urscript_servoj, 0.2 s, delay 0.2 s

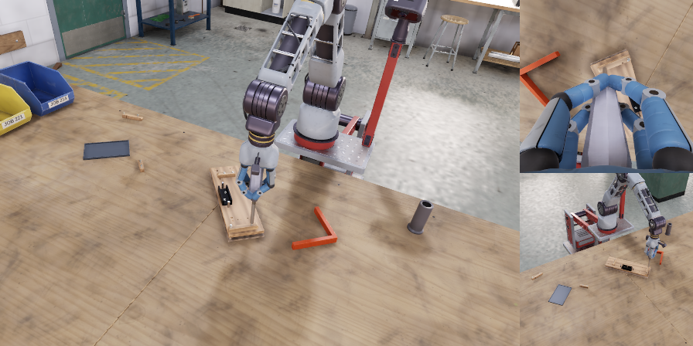R joints 0 27 97 -1 57 71, 872 -5 160, -1 -2 -100, 34 -94 1, 0, tips 21 -2 144, 18 8 145, -18 3 145, -18 -6 144. Torso joints 305. Base. Camera 1562 265 764, -75 -28 -59, -42 91 9
servoj([0.0007, 0.4650, 1.6948, -0.0200, 0.9868, 1.2381])
rq_move(255)
set_thumb([0.021, -0.002, 0.144])
set_index([0.018, 0.008, 0.145])
set_middle([-0.018, 0.003, 0.145])
set_ring([-0.018, -0.006, 0.144])
set_torso([0.305])
set_base([0.000, 0.000, 0.0000])

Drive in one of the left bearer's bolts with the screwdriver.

servoj([-0.0039, 0.4665, 1.6911, -0.0202, 0.9894, 1.2426])
set_thumb([0.018, 0.020, 0.129])
set_index([0.018, -0.027, 0.121])
set_middle([-0.018, -0.030, 0.119])
set_ring([-0.018, 0.027, 0.121])
set_base([0.000, 0.000, -0.0001])
